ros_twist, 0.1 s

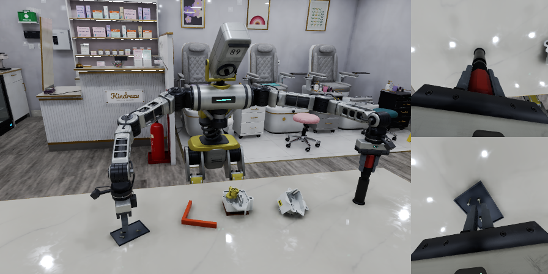R 526 -455 34, 0 0 -100, -99 -14 0, 10. L 503 511 161, 0 0 -100, -34 -94 0, 34. Base. Camera 1327 -342 645, -92 19 -34, 20 98 1

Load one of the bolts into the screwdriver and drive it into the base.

right_twist: {linear: {x: -0.007, y: -0.004, z: -0.037}, angular: {x: 0.00, y: 0.00, z: 0.00}}
right_gripper: {position: 0.010}
left_twist: {linear: {x: 0.000, y: 0.000, z: 0.000}, angular: {x: 0.00, y: 0.00, z: 0.00}}
left_gripper: {position: 0.028}
cmd_vel: {linear: {x: 0.000, y: 0.000}, angular: {z: 0.00}}
